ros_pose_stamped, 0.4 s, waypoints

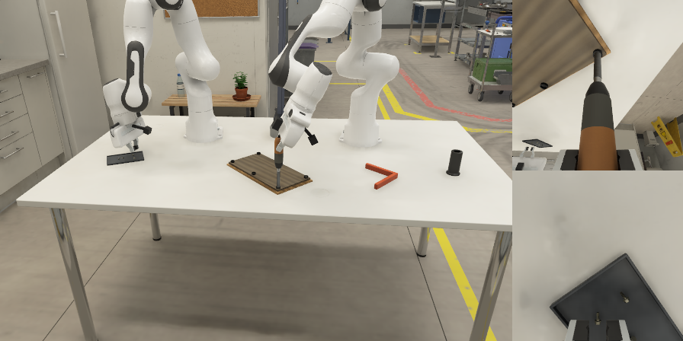R 304 -591 801, 3 20 -98, 99 -16 0, 14. L 565 44 934, 9 -47 -88, 98 18 0, 30. Camera 1842 161 1439, -90 -14 -42, -14 99 -3
right_pose: {position: {x: 0.3037, y: -0.5906, z: 0.8010}, orientation: {x: -0.758, y: -0.644, z: -0.079, w: 0.066}}
right_gripper: {position: 0.0141}
left_pose: {position: {x: 0.5652, y: 0.0437, z: 0.9341}, orientation: {x: 0.622, y: 0.743, z: -0.158, w: 0.190}}
left_gripper: {position: 0.0302}

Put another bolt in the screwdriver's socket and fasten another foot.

right_pose: {position: {x: 0.3045, y: -0.5905, z: 0.7750}, orientation: {x: -0.755, y: -0.647, z: -0.081, w: 0.069}}
right_gripper: {position: 0.0091}
left_pose: {position: {x: 0.5653, y: 0.0438, z: 0.9341}, orientation: {x: 0.622, y: 0.743, z: -0.157, w: 0.190}}
left_gripper: {position: 0.0000}
